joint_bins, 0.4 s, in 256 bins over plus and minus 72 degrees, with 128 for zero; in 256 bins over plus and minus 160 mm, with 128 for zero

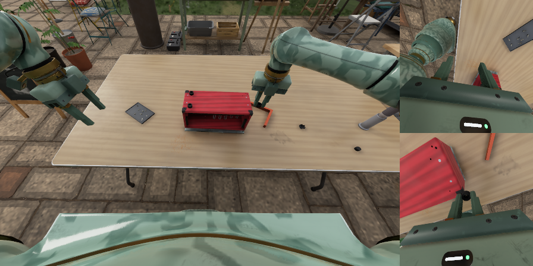R joints 92 43 -87 90 120 -108 94, 532 -240 203, 0 0 -100, -22 -98 0, 20. L joints 72 68 -53 110 144 -127 -6, 417 328 273, -9 -22 -97, 99 -6 -8, 60. Torso joints 325. Base. Head 0 57. Camera 141 0 587, 54 0 -84, 0 -100 0

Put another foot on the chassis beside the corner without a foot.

126 117 130 121 126 127 115 39 128 128 128 128 128 128 128 138 128 128 128 128 128 128
